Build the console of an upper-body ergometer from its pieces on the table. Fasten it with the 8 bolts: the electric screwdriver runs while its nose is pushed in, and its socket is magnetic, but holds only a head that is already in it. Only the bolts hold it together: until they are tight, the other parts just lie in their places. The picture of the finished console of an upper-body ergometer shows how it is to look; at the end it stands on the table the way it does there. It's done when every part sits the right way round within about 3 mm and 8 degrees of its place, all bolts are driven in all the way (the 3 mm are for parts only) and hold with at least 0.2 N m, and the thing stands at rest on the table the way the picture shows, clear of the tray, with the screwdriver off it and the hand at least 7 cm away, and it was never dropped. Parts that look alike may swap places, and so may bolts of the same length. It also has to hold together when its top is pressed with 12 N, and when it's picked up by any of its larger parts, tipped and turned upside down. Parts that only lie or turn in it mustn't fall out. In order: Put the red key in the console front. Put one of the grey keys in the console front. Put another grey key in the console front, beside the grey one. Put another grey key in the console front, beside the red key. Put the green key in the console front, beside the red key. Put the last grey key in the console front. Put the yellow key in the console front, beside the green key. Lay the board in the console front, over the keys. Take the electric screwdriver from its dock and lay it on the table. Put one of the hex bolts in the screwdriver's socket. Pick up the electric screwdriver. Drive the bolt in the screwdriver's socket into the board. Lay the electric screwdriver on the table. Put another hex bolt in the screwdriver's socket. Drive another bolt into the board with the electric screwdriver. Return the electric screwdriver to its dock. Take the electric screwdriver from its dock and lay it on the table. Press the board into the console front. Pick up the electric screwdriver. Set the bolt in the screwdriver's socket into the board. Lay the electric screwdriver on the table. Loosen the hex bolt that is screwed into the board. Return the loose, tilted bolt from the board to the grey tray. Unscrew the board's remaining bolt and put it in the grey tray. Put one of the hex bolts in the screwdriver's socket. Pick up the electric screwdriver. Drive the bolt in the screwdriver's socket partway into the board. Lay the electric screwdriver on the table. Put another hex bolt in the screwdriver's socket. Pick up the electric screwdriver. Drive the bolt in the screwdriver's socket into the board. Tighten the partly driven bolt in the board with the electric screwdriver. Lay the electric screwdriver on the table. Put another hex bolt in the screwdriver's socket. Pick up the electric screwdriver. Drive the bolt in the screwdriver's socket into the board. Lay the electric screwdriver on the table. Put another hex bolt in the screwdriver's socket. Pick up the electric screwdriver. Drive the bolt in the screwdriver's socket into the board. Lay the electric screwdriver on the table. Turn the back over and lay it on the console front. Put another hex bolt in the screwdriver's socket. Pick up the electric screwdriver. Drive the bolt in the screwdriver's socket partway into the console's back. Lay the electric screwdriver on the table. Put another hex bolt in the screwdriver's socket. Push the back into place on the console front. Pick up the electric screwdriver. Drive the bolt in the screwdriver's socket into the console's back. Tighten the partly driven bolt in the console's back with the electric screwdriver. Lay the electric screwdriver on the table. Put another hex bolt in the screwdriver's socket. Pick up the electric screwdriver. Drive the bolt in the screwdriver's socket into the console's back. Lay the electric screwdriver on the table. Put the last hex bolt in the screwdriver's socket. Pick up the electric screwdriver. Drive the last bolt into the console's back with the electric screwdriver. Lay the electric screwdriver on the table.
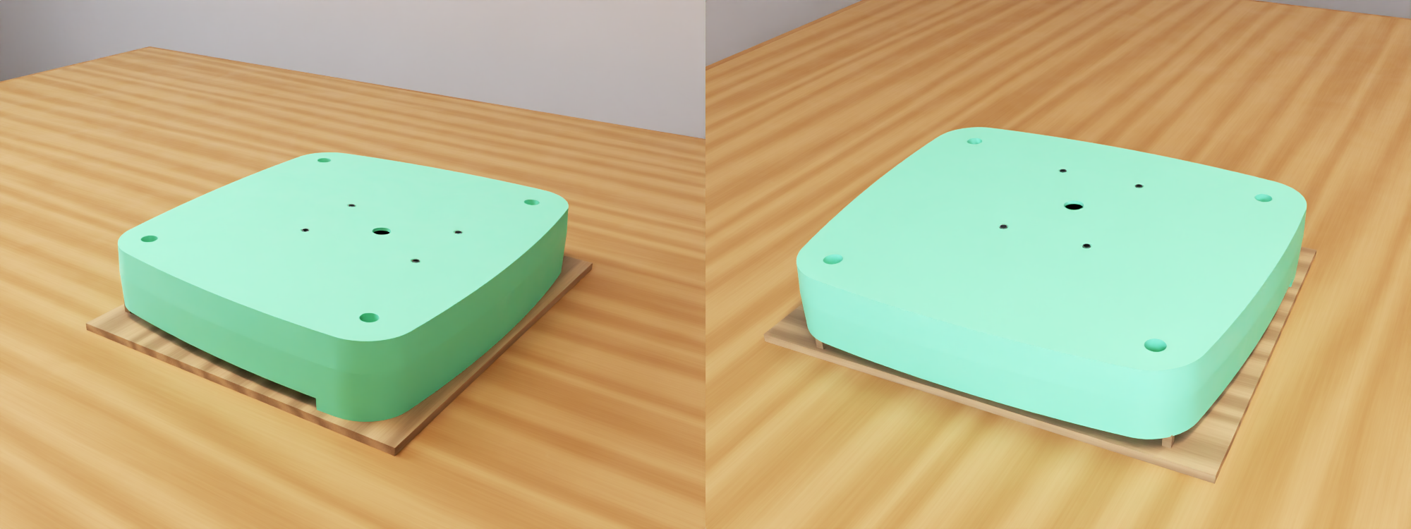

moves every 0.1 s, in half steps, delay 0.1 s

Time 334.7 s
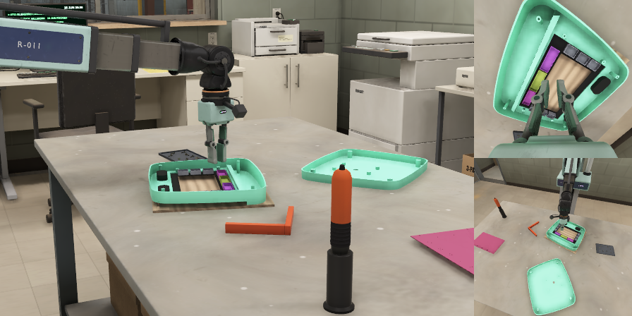C513 R487596648500600498427498431014e464534637

R481480522500430500500
R481480522499430503500
R481480522499430503500
R483480522501432502500
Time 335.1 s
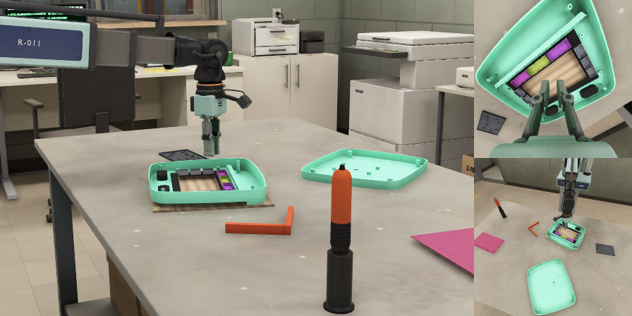C513 R483592652501600498462498407014e461531640

R483480522501432502500
R483482522501436502500
R486484518500446500500
R492488512500460500500
